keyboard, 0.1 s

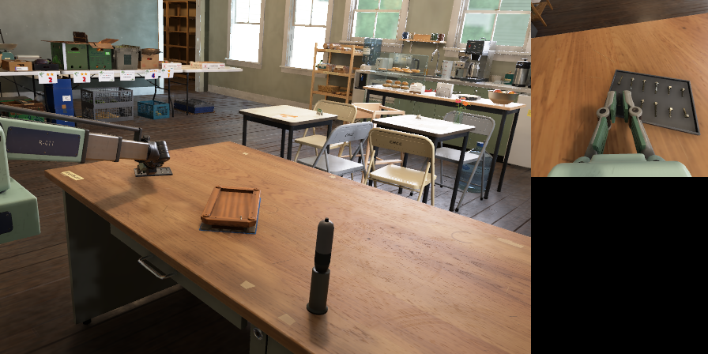R -469 554 1718, -47 53 71, 83 0 55, 11. Base. Camera 578, 2 31 95, 100 -6 0

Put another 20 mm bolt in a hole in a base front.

-
